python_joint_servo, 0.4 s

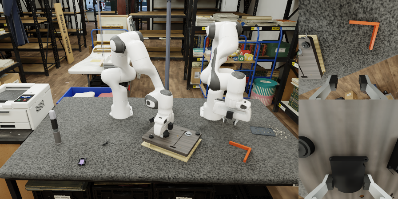R joints 22 19 19 140 -17 22 -5, 411 -30 75, 0 0 -100, -87 50 0, 49. L joints -10 -9 14 147 3 42 -28, 499 333 218, 0 0 -100, 50 87 0, 39. Camera 1585 -92 879, -90 -3 -44, -3 100 0
right.servo_j([0.383, 0.335, 0.329, 2.446, -0.293, 0.390, -0.086])
right.gripper.move(0.049)
left.servo_j([-0.173, -0.149, 0.239, 2.563, 0.055, 0.727, -0.497])
left.gripper.move(0.039)

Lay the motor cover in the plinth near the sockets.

right.servo_j([0.388, 0.343, 0.321, 2.442, -0.303, 0.385, -0.080])
right.gripper.move(0.039)
left.servo_j([-0.172, -0.149, 0.239, 2.563, 0.055, 0.727, -0.498])
